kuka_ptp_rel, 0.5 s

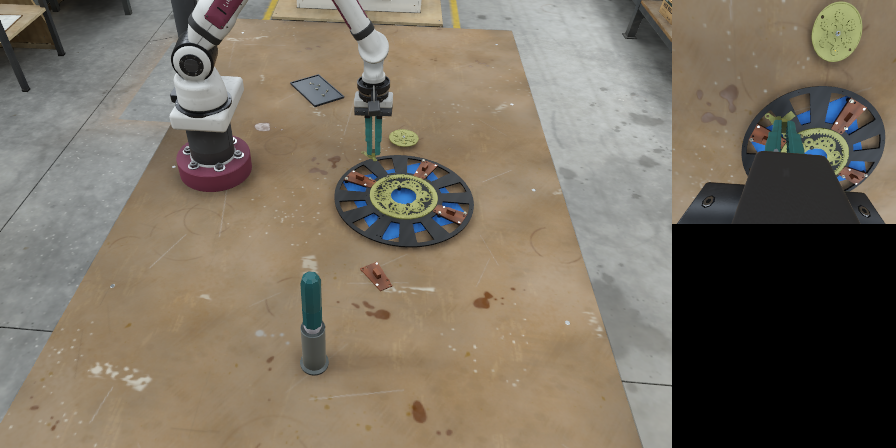R joints -7 33 115 -13 34 -86, 372 36 821, 5 -3 -100, 100 -3 5, 7. Camera 385 -996 1563, -7 72 -69, 100 10 0

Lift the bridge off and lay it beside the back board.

PTP_REL {A1 -7.12, A2 0.10, A3 0.97, A4 1.11, A5 0.28, A6 43.50}
GRIP(4.8)
